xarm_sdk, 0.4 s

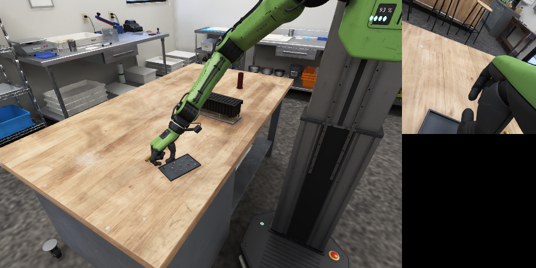R 292 -538 52, 15 -1 -99, 88 -46 14, 8, tips 17 30 106, 18 61 108, 7 43 75, -10 41 66. Base. Camera 783 -87 606, -73 -42 -54, -50 87 0
arm.set_servo_cartesian([291.8, -537.5, 52.3, 172.1, -3.4, 62.7])
arm.set_gripper_position(67)
arm.move_thumb(17.1, 29.7, 106.4)
arm.move_index(17.9, 61.2, 108.2)
arm.move_middle(6.5, 43.4, 74.6)
arm.move_ring(-10.2, 40.5, 65.7)
base.move(0.0, 0.0, 0.0)

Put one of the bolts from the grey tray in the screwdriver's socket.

arm.set_servo_cartesian([224.0, -531.4, 32.6, 175.3, -1.2, 71.5])
arm.set_gripper_position(36)
arm.move_thumb(18.0, 30.7, 104.4)
arm.move_index(18.9, 55.2, 105.2)
arm.move_middle(6.6, 43.4, 70.3)
arm.move_ring(-10.2, 40.6, 61.5)
